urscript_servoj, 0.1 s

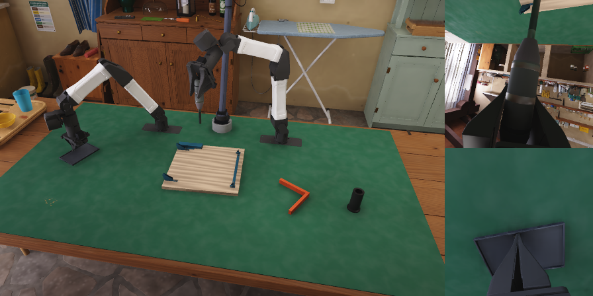R joints -46 32 86 61 90 -113, 322 -634 21, 0 -1 -100, -92 39 0, 0. L joints 69 6 68 55 127 26, 291 -51 326, 79 -36 -50, 42 91 0, 35. Camera 1441 267 916, -80 -15 -58, -18 98 0
servoj([-0.8064, 0.5614, 1.5058, 1.0709, 1.5795, -1.9767]) # right
rq_move(255) # right
servoj([1.2000, 0.0966, 1.1846, 0.9630, 2.2225, 0.4451]) # left
rq_move(137) # left

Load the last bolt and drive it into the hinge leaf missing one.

servoj([-0.8064, 0.5613, 1.5057, 1.0700, 1.5810, -1.9767]) # right
rq_move(171) # left
